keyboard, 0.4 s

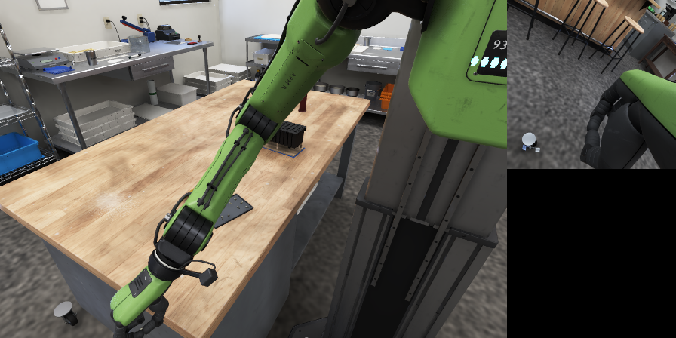R -209 541 274, -9 99 -7, -81 -11 -58, 0, tips 17 38 105, 20 51 108, 6 44 65, -10 42 57. Base. Camera 606, 0 54 84, 100 0 0

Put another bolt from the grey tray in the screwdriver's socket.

> d4 r12 w38 e5 l3
